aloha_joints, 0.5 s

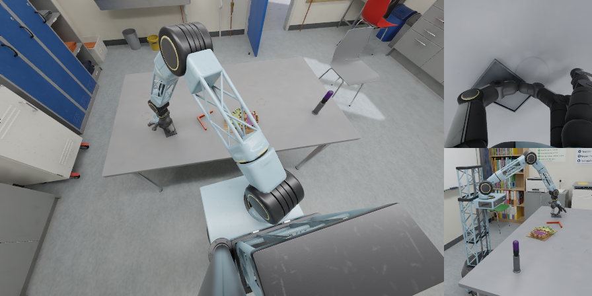R joints -21 54 12 94 -13 21 -9, 715 405 11, 14 18 -97, 64 73 23, 0, tips 0 -13 158, 30 108 169, 0 10 160, -30 112 167. Torso joints 502. Base. Camera 4 185 875, 47 -13 -88, -26 -96 0
[-0.372, 0.943, 0.215, 1.641, -0.232, 0.364, -0.166, 0.00, 0.000, -0.013, 0.158, 0.030, 0.108, 0.169, 0.000, 0.010, 0.160, -0.030, 0.112, 0.167, 0.502, 0.000, 0.000, 0.000]

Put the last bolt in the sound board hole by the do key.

[-0.515, 0.925, 0.047, 1.655, -0.112, 0.337, 0.135, 0.00, 0.000, -0.010, 0.157, 0.030, 0.108, 0.169, 0.000, 0.007, 0.158, -0.030, 0.108, 0.170, 0.502, 0.000, 0.000, 0.000]
